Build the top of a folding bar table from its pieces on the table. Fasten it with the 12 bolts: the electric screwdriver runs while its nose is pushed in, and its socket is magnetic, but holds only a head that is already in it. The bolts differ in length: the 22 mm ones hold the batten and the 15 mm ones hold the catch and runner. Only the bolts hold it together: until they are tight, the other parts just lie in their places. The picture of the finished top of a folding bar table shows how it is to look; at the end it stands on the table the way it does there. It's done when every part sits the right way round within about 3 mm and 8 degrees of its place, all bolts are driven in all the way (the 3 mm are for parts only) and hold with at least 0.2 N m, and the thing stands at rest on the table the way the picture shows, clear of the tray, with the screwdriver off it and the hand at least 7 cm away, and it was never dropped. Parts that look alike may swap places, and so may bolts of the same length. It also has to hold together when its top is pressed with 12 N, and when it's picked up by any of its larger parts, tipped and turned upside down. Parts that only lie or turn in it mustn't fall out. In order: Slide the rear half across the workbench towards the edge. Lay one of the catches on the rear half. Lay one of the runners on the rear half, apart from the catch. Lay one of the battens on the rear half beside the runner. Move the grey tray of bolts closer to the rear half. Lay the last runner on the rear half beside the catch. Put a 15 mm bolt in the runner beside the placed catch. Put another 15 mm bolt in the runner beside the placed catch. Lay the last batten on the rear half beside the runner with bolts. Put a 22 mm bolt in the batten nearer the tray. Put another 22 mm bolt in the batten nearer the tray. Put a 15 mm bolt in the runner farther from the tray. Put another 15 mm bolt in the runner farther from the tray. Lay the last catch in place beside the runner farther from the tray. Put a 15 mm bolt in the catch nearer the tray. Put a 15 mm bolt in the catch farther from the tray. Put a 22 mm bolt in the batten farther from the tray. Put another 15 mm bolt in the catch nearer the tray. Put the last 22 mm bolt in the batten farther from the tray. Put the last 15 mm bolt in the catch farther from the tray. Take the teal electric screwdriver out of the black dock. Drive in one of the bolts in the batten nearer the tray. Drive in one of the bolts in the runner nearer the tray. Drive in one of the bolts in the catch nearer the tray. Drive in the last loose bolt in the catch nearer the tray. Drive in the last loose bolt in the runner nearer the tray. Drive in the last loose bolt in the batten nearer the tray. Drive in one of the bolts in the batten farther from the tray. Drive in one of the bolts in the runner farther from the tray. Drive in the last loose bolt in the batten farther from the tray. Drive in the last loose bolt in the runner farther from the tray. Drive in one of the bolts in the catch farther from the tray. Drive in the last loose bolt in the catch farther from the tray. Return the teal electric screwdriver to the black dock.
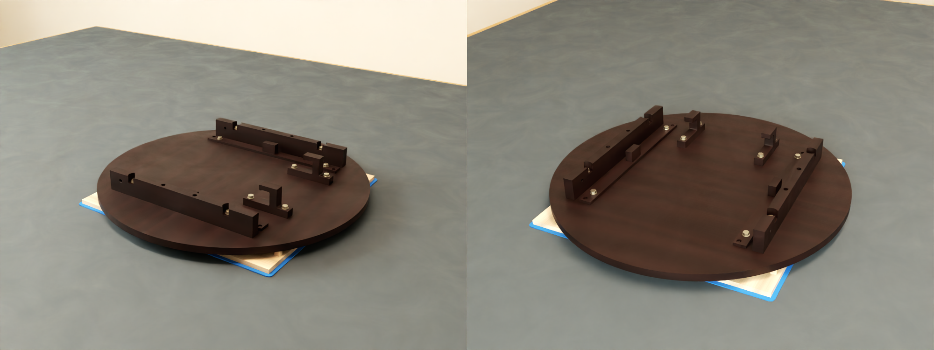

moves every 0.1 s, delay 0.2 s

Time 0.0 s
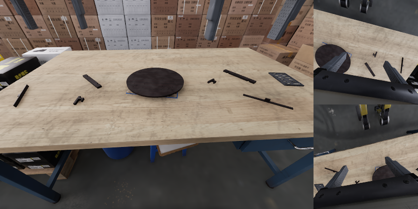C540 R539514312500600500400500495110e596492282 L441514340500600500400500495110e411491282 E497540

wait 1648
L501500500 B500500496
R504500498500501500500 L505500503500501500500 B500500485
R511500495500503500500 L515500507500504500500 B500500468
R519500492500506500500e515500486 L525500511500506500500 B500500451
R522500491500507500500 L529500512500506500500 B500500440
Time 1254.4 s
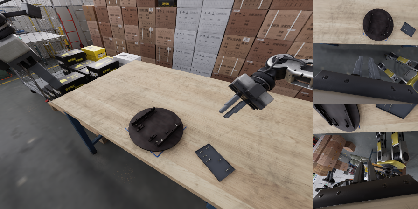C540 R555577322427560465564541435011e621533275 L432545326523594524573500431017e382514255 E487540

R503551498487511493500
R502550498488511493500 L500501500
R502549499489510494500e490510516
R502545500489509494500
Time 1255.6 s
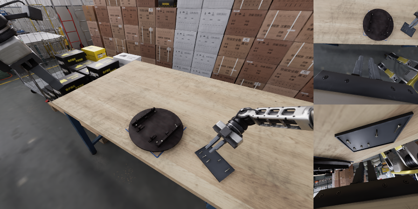C540 R557627321428560464545500411011e611546289 L432546326523594524573500431017e381514255 E487540

hold
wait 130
R500503500500501500500
R499507500500502500500
R499512500500503500500
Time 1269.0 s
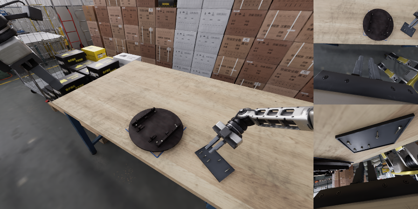C540 R557627322428560464545500411011e611546289 L432546326523594524573500431017e381514255 E487540

R499516501500504500500
R499518501500504500500
R499517501500503500500
R499514501500502500500
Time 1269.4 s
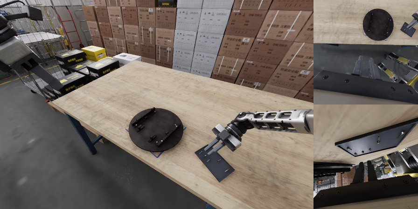C540 R557633322427560468540500409011e609549290 L432546326523594524573500431017e381514255 E487540

R499510500
R499506500
R500504499
R500503500
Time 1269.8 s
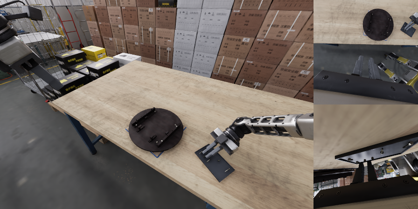C540 R557638322426560470538500408011e607552291 L432546326523594524573500431017e381514255 E487540

hold
hold
R501501499500500500489
hold
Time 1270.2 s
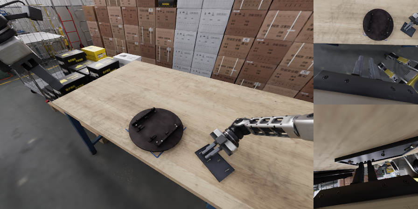C540 R556639322426560470538500408011e607553291 L432546326523594524573500431017e381514255 E487540

hold
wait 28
R500499500
R500496500500500499500
R498490500501500498500
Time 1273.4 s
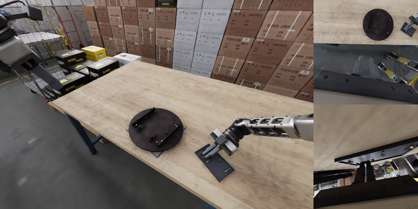C540 R556639322426560470538500407006e607553291 L432546326523594524573500431017e381514255 E487540

R495482501504500497500
R491479502506499494500
R485480504509498490500
R479483505511498488500
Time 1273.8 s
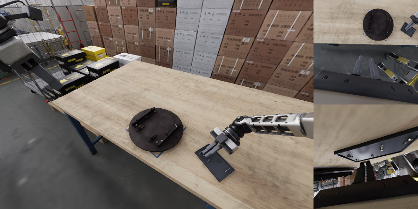C540 R555634322428564472538502408006e611547288 L432546326523594524573500431017e381514255 E487540

R475486507512498487500
R472490508512498487500
R470493508512498487500
R470494508512498486500
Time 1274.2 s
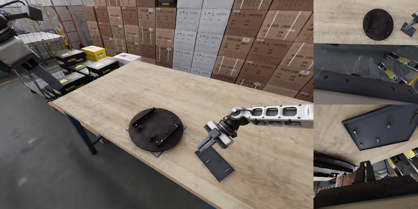C540 R546627325442580482542510410006e612539290 L432546326523594524573500431017e381514255 E487540

R469493509511498486500e479488523
R469493509511498486500e475493524
R469494507511497485500
R469495507511497485500
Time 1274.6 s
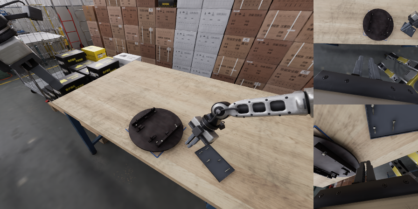C540 R532624328461592494548515414006e603534299 L432546326523594524573500431017e381514255 E487540

R469497507510498485500
R469499506509498485500
R468499507510497485500
R467499507509497485500
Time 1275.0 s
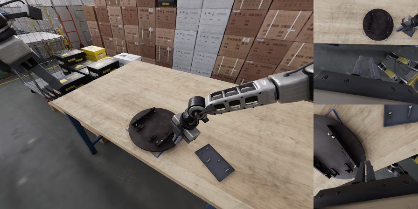C540 R519622331482598508555516418006e585530311 L432545326523594524573500431017e382514255 E487540

R468499507509497484500
R470500507508497484500
R471501507508497484500
R472503506508497484500
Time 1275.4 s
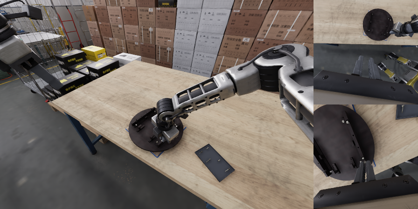C540 R505622334505598520563513423006e560529318 L432545326522594524573500431017e382514255 E487540

R473508505507497485500
R477512504506497487500
R484516503505498490500
R490515502503499494500
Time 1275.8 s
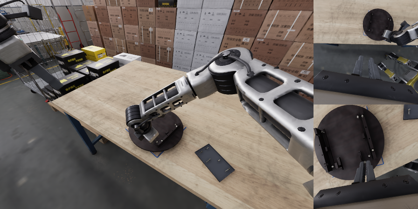C540 R493624337526591531568505427006e536534316 L432545326523594524573500431017e382514255 E487540

R496512501
R499507501
Re502505500
R500501500
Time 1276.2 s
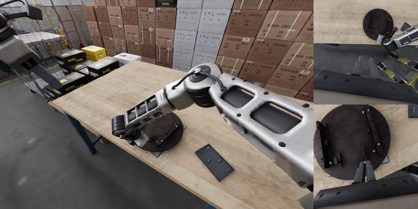C540 R489630338533588534569502428006e530539314 L432545326523594524573500431017e382514255 E487540

hold
hold
hold
hold
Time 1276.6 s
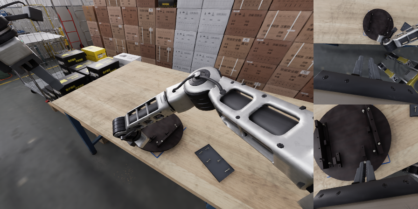C540 R489631338533588534569502428006e530541314 L432546326523594524573500431017e381514255 E487540

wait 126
R501500501
R502501503
R503502504
R504503504
R504503503
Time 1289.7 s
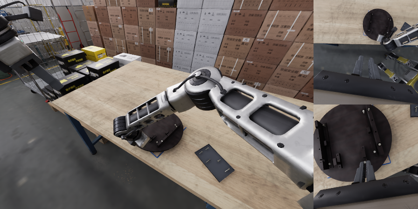C540 R490631339533588534569502428006e531541314 L432546326523594524573500431017e381514255 E487540

R502503501
R501502500
R500501500
hold
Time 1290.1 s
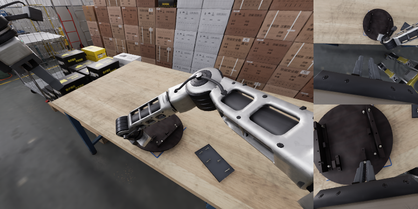C540 R491632340533588534569502428006e531542314 L432546326523594524573500431017e381514255 E487540

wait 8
R500501500
R500502499
R501502499
R501502499
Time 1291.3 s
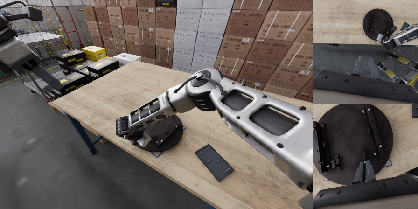C540 R491633340533588534569502428006e531542314 L432546326523594524573500431017e381514255 E487540

R500502500
R500502500
R500501500
hold
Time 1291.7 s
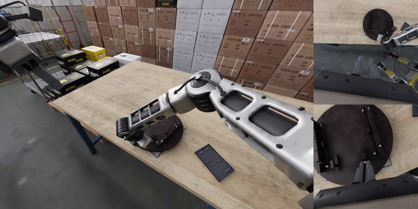C540 R491633340533588534569502428006e531543314 L432546326523594524573500431017e381514255 E487540

hold
hold
hold
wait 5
R500501499
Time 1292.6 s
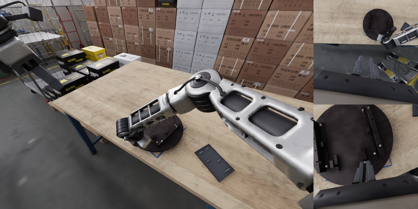C540 R491634340533588534569502428006e531543314 L432546326523594524573500431017e381514255 E487540

R500502499
R500503499
Re502506500
R500501500
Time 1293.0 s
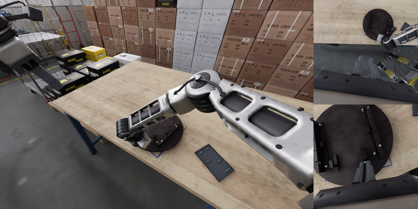C540 R491634339533588534569502428006e531543314 L432546326523594524573500431017e381514255 E487540

hold
hold
hold
hold
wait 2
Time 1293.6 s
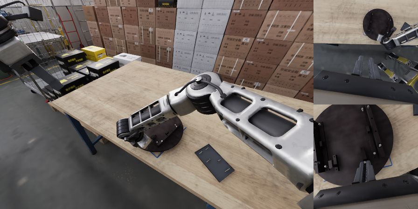C540 R491634339533588534569502428006e532544314 L432546326523594524573500431017e381514255 E487540

hold
hold
R500500500500500500515
R500500500500500500505
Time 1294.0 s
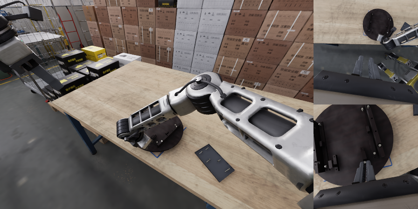C540 R491634339533588534569502428006e532544314 L432546326523594524573500431017e381514255 E487540

hold
hold
hold
hold
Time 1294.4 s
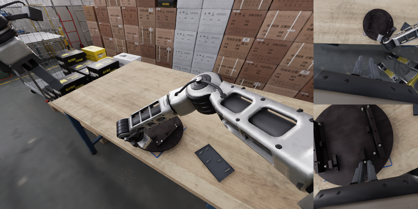C540 R491634339533588534569502428011e532544314 L432546326523594524573500431017e381514255 E487540

hold
hold
hold
hold
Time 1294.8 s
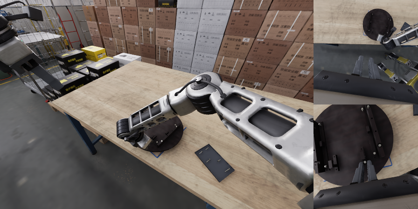C540 R491634339533588534569502428011e532544314 L432546326523594524573500431017e381514255 E487540

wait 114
R500499500
R500497500
R500493500
R499488499
R499484499
R501482499499500501500
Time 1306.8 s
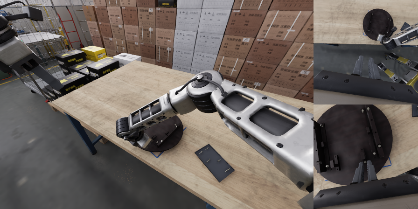C540 R491631339533588534569502428011e533542314 L432546326523594524573500431017e381514255 E487540

R506482498497500504500
R513483497494501508500
R521486496492501511500
R525489496490501513500
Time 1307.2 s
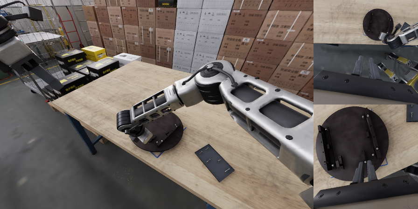C540 R494624338527591530569504428011e541536317 L432546326523594524573500431017e381514255 E487540

R526493496489501514500
R527496494489502515500
R528499493489502515500
R528500494489501514500
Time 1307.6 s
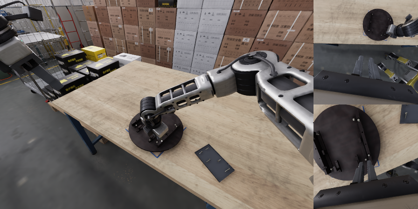C540 R505620336507598516566507426011e564533317 L432546326523594524573500431017e381514255 E487540

R529500494489501514500
R529500494489501514500
R529501494488501513500
R528501495488502513500
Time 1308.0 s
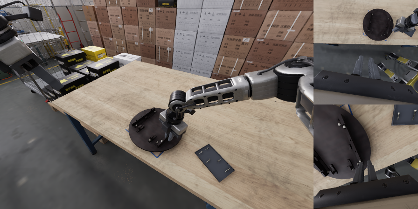C540 R517620333486599500563509423011e587535310 L432546326523594524573500431017e381514255 E487540

R528501496488502514500
R528501496488501514500
R529502495488501513500
R528501494488501513500
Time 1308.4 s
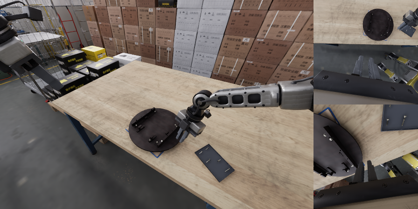C540 R530620331466592483560508420011e601539301 L432546326523594524573500431017e381514255 E487540

R527500494488500513500
R527501495487500513500
R528503495487501513500
R528505495488501513500
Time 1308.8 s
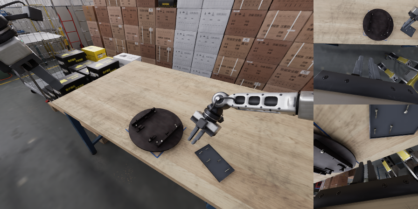C540 R542621329448579468558505418011e607543294 L432546326523594524573500431017e381514255 E487540

R525507496489500511500
R518511497491500509500
R512513499494500506500
R506511500497500503500
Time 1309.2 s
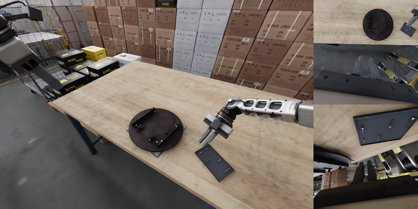C540 R552624327435563457556501417011e606549293 L432546326523594524573500431017e381514255 E487540

R502507500
R500504500
hold
hold
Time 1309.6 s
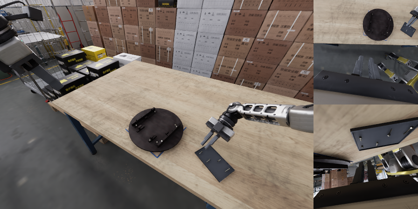C540 R554627327434560456556501417011e604552294 L432546326523594524573500431017e381514255 E487540

hold
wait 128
R500501500499500500500
R501504500
R501509500500502500500
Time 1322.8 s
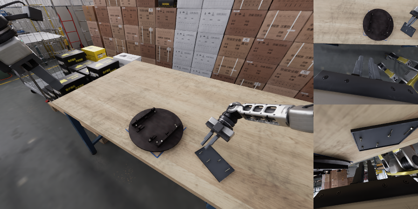C540 R554627327434560455556500417011e604552294 L432546326523594524573500431017e381514255 E487540

R500516499500503500500
R500520499500504500500
R500519500500504500500
R500515501500503500503
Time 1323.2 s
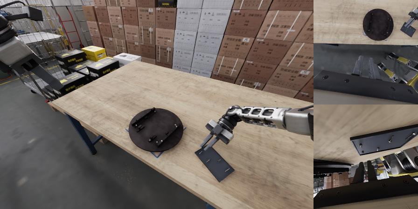C540 R554633327432560458553500415011e603556294 L432546326523594524573500431017e381514255 E487540

R500509500500503500500
R501505500500503500495
R501502500500505499500
R500501500500507499500
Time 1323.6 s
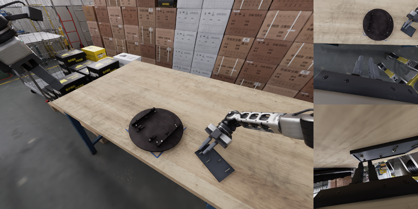C540 R554638327430560461549500413009e602558294 L432546326523594524573500431017e381514255 E487540

R500500499500508500500
R501500499500507500500e508495495
R501501499500506500500
R500501499500504500500
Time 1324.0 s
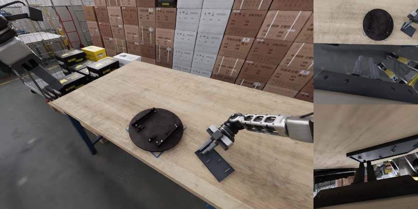C540 R554638326427560468539499408009e605557291 L432546326523594524573500431017e381514255 E487540

R500502499500502500500
R500503500
hold
R499501500
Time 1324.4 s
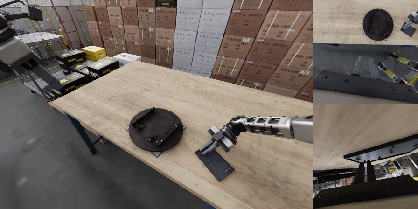C540 R555639326426560471536500407009e606556291 L432546326523594524573500431017e381514255 E487540

R500502499500500500491
hold
hold
hold
hold
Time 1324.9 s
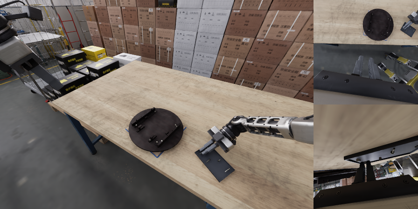C540 R554639326425560472535500406006e606557291 L432546326523594524573500431017e381514255 E487540

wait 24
R501501500
R500498500
R499493500
R496485501503500498500
R493479503506499497500
R486477505510498494500
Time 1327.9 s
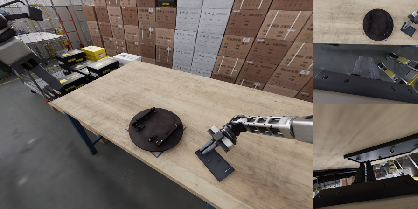C540 R554637326426561472536500407006e608554289 L432546326523594524573500431017e381514255 E487540

R479479507512497492500
R474483509514497491500
R471487510514497490500
R468491510514496489500
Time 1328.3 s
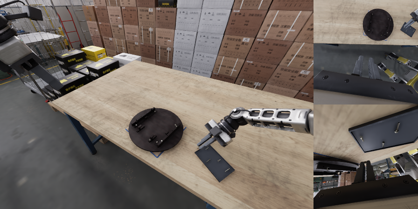C540 R547628329433572480539510409006e612546288 L432546326523594524573500431017e381514255 E487540

R466493511514495489500
R466495512514495489500e481488523
R467495514513496489500
R467496513513495488500
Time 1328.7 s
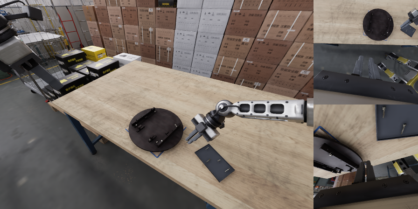C540 R533624334447584492548522415006e606541296 L432546326523594524573500431017e381514255 E487540

R467497511512495487500
R467498510512495487500
R466498510512495487500
R465498510511494487500
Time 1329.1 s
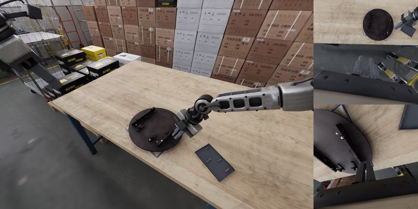C540 R518622339464593505558527424006e592536307 L432545326523594524573500431017e382514255 E487540

R465497512510494486500
R465497512510494486500
R466497512510494486500
R466499512509494486500
